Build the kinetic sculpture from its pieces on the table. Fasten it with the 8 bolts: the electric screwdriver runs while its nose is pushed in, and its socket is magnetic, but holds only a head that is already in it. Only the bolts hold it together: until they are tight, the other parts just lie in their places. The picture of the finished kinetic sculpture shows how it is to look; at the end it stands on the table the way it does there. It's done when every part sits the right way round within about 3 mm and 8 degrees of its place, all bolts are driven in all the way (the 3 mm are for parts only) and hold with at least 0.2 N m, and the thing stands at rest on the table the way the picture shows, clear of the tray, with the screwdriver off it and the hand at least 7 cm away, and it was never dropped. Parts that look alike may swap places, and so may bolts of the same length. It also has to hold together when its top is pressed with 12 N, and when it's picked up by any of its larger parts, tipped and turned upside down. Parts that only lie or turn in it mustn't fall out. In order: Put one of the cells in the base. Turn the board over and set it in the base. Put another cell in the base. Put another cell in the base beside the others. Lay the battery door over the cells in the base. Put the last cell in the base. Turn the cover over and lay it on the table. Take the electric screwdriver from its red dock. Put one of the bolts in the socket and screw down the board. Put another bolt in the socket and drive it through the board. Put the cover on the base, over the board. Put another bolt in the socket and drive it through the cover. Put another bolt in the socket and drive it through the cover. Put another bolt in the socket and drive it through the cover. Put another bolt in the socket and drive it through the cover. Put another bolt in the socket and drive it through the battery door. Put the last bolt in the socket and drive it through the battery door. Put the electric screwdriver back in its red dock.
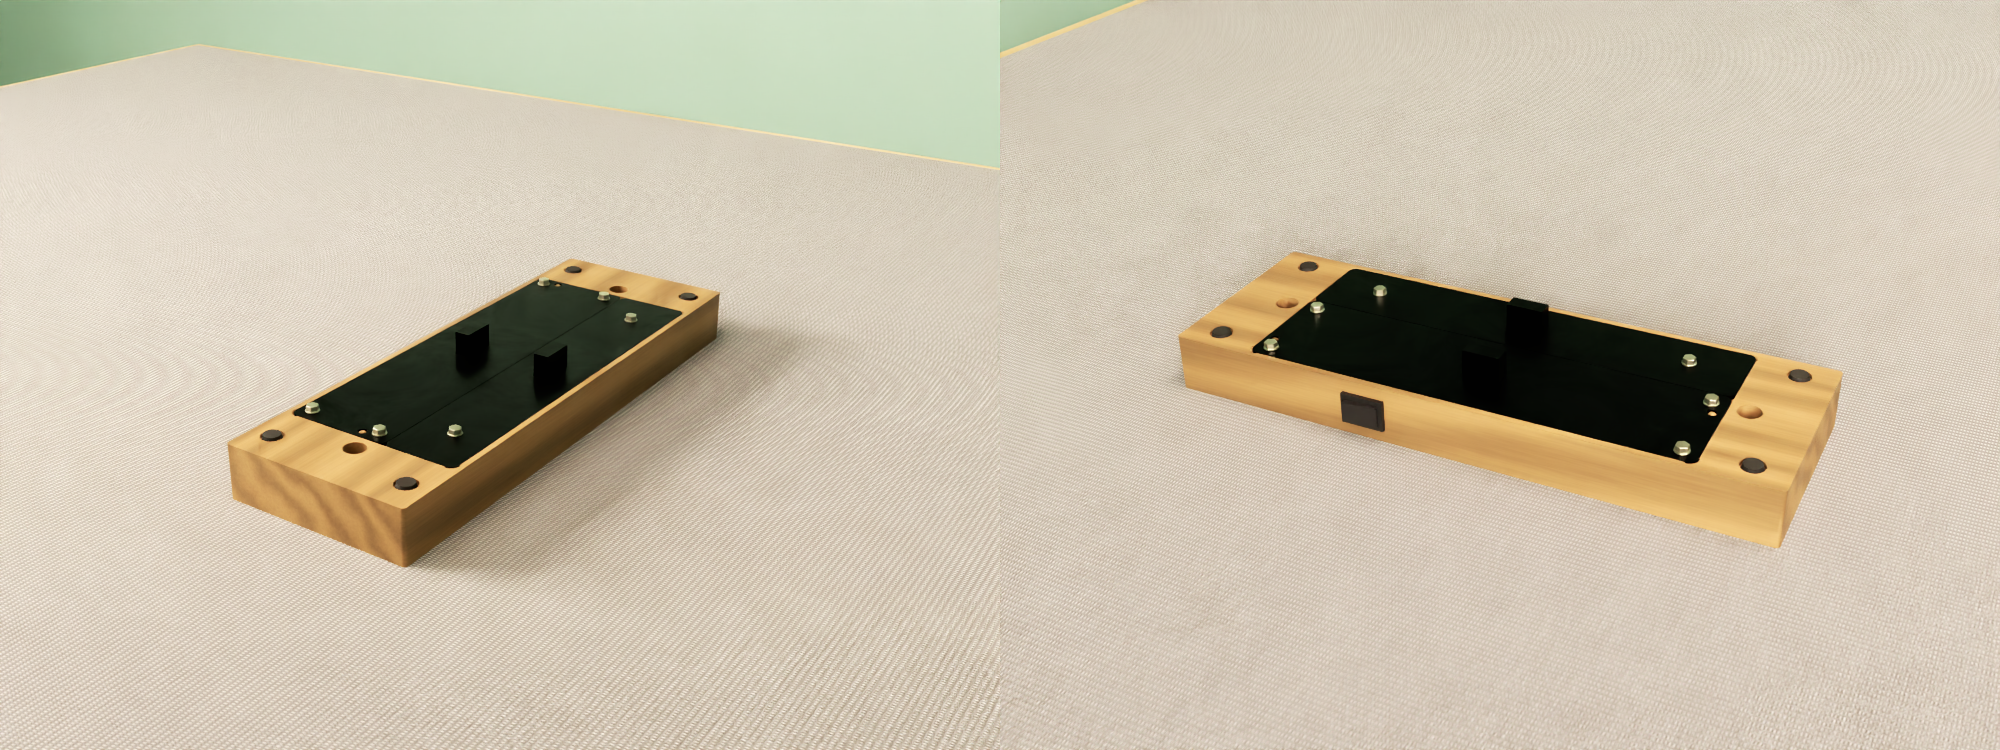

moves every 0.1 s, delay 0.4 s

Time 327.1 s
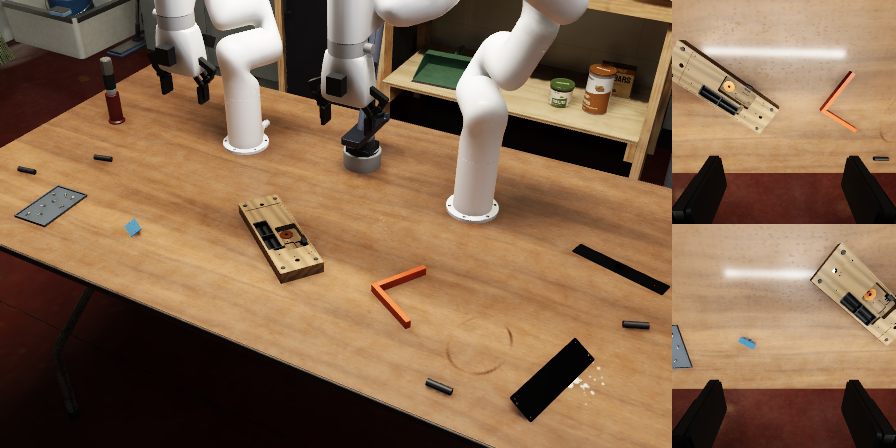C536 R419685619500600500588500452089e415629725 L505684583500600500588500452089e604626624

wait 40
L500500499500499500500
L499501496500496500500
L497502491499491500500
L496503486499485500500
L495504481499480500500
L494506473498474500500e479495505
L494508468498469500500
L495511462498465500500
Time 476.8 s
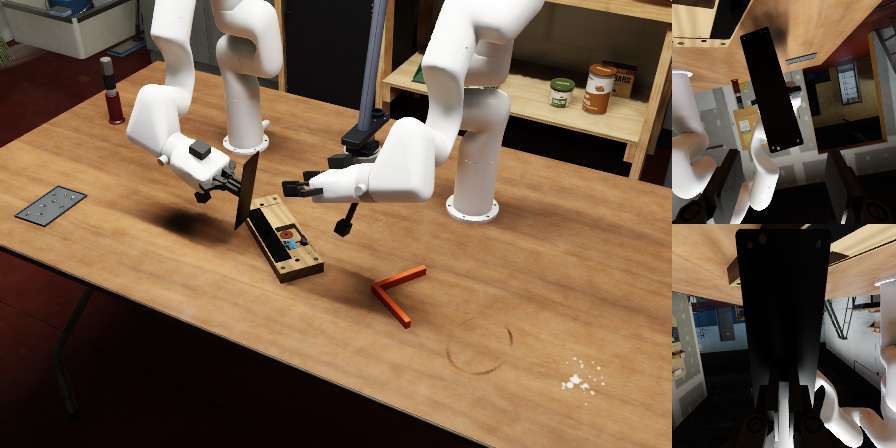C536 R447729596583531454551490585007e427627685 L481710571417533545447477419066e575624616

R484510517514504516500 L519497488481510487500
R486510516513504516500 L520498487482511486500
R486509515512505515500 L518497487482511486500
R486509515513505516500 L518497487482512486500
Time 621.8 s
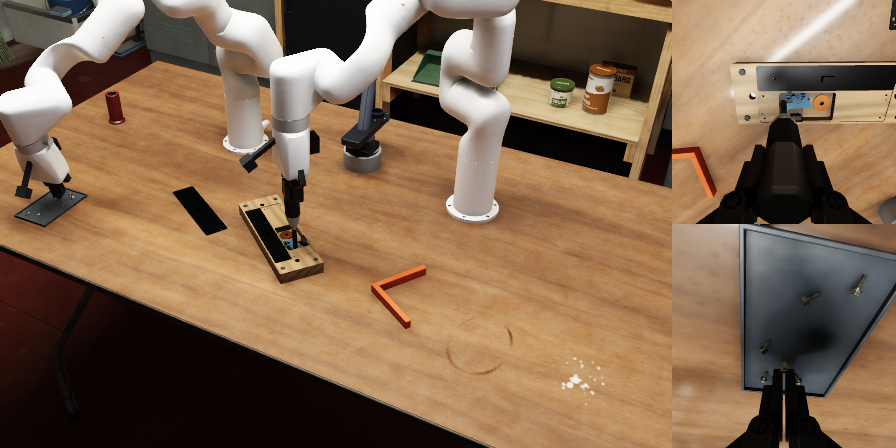C536 R331756635507597525404500528002e409644663 L477722582499600500461500592030e570624622

hold
hold
hold
hold
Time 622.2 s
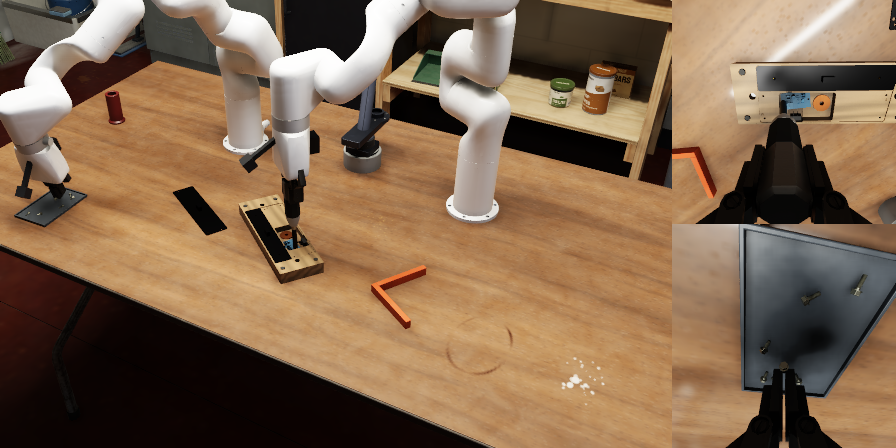C536 R331756635507597525404500528002e409644663 L477722582499600500461500592030e570624622

hold
hold
hold
hold
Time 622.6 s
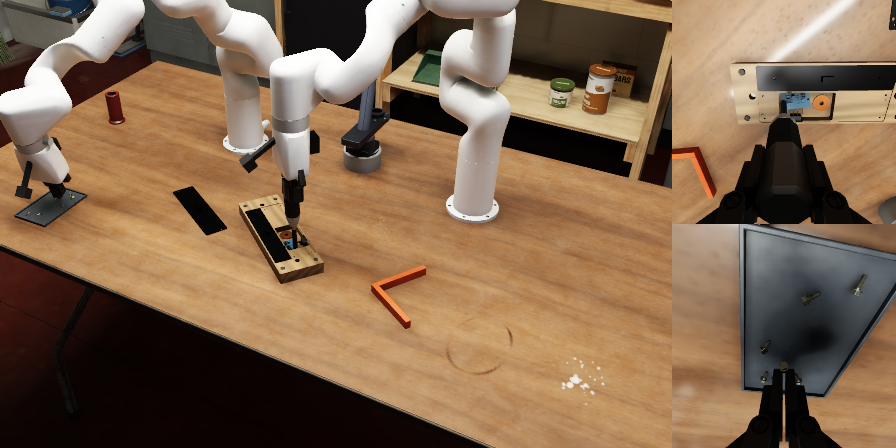C536 R331756635507597525404500528002e409644663 L477722582499600500461499592030e570624622

hold
hold
hold
hold
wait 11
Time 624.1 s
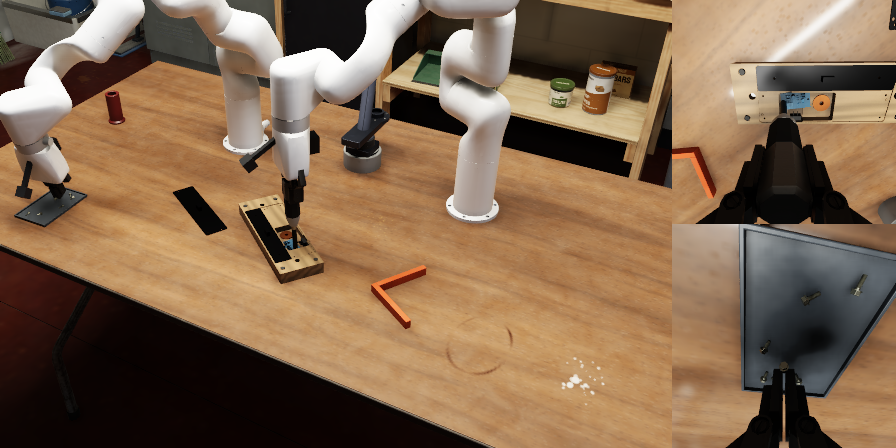C536 R331756635507597525404500528002e409644663 L477722582499600500460499592030e570624622

hold
hold
hold
L502505500
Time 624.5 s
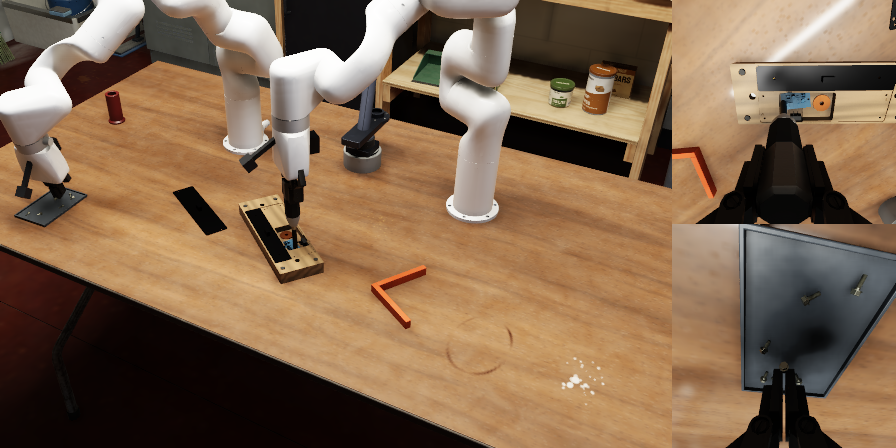C536 R331756635507597525404500528002e409644663 L477722582499600500461500592030e570624622

L502504500
L501503500500499499500
L501501500500498499500
L501500500500497499500
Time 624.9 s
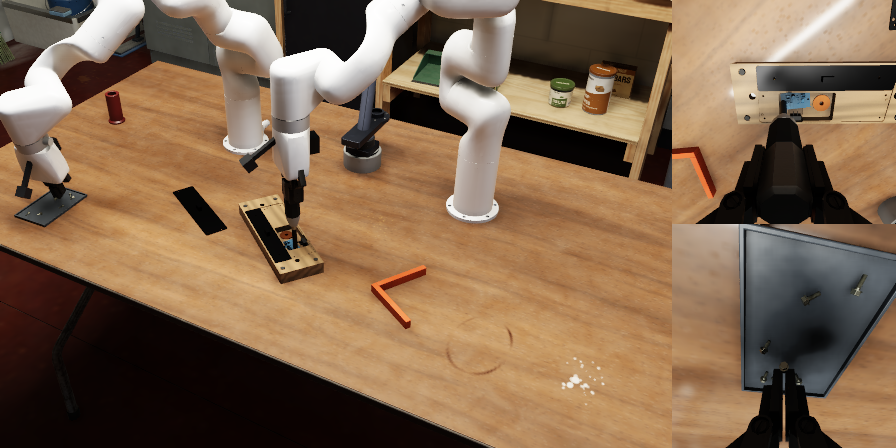C536 R331756635507597525404500528002e409644663 L477722582499600500460499592030e570624622

L501499500500496499500
L501498500
L500497500
L500496500
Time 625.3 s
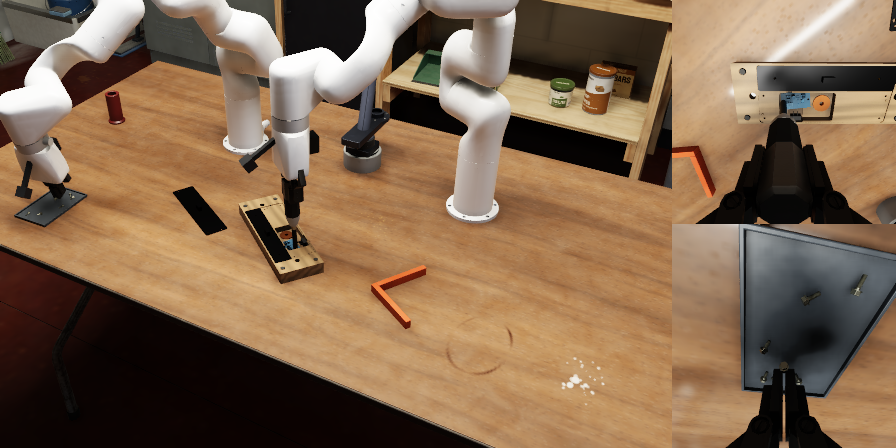C536 R331756635507597525404500528002e409644663 L477722581499600500459499591030e570624622

L500494500
L499492500
L499491500
L499491500
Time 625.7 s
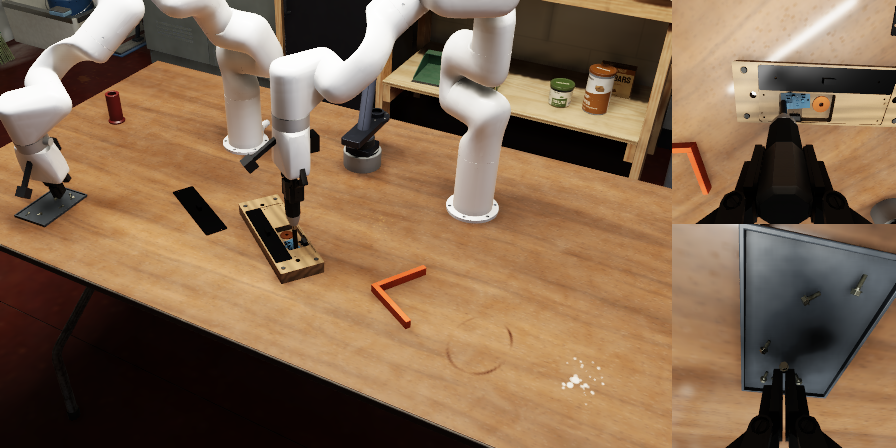C536 R331756635507597525404500528002e409644663 L477722582499600500456499590030e570624622

L499489500
L499487500
L500488500
L500491500
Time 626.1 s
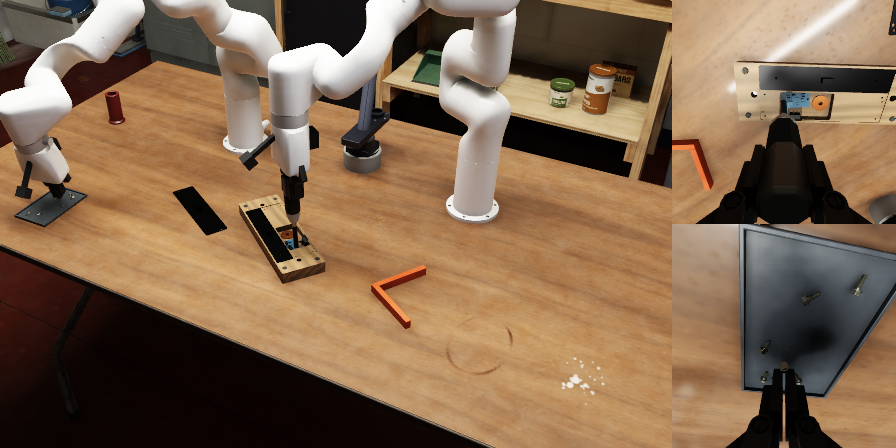C536 R331756635507597525404500528002e409644663 L477719582500600500456500590030e570624622

hold
hold
hold
hold
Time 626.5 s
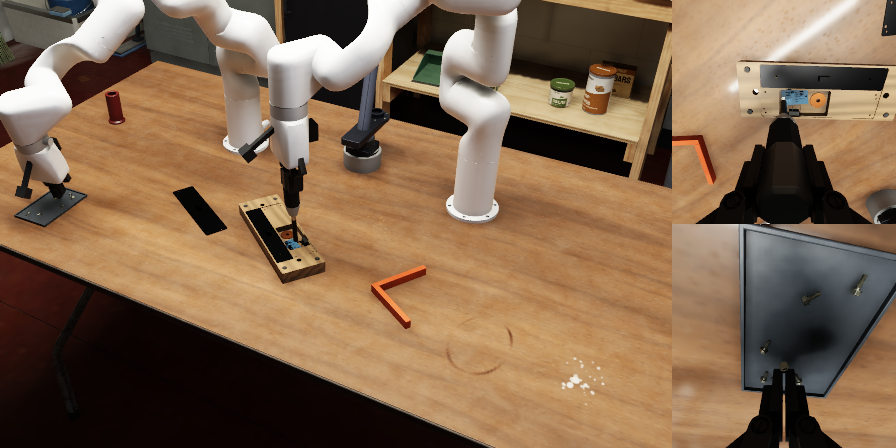C536 R331756635507597525404500528002e409644663 L477715582500600500456500590030e571624623

hold
hold
hold
hold
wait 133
